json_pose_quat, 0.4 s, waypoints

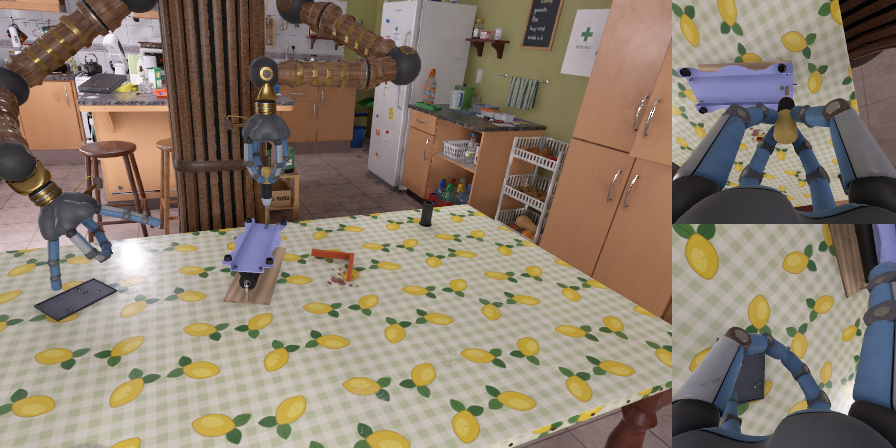R 561 -371 868, 4 51 -86, 100 -2 3, 0, tips 0 -8 162, 135 0 166, 0 8 162, -136 0 166. L 448 50 1004, 6 1 -100, -95 -31 -6, 23, tips 0 26 177, 21 -3 177, -1 -17 177, -21 -2 178. Base. Camera 1577 -231 1394, -83 37 -42, 38 92 6
{"right": {"position": [0.561, -0.371, 0.868], "rotation": [0.174, -0.685, -0.678, -0.200], "gripper": 0.000, "thumb": [0.000, -0.008, 0.162], "index": [0.135, 0.000, 0.166], "middle": [0.000, 0.008, 0.162], "ring": [-0.136, 0.000, 0.166]}, "left": {"position": [0.448, 0.050, 1.004], "rotation": [0.020, -0.808, 0.589, -0.021], "gripper": 0.023, "thumb": [0.000, 0.026, 0.177], "index": [0.021, -0.003, 0.177], "middle": [-0.001, -0.017, 0.177], "ring": [-0.021, -0.002, 0.178]}, "base": [0.000, 0.000, 0.000]}

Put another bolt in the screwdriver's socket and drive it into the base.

{"right": {"position": [0.564, -0.305, 0.898], "rotation": [0.264, -0.637, -0.653, -0.314], "thumb": [0.000, -0.007, 0.162], "index": [0.136, 0.000, 0.165], "middle": [0.000, 0.007, 0.161], "ring": [-0.135, 0.000, 0.165]}, "left": {"position": [0.448, 0.050, 1.001], "rotation": [0.020, -0.807, 0.590, -0.022], "gripper": 0.009, "thumb": [-0.003, -0.007, 0.154], "index": [-0.014, 0.006, 0.152], "middle": [0.000, 0.020, 0.148], "ring": [0.019, -0.001, 0.150]}}
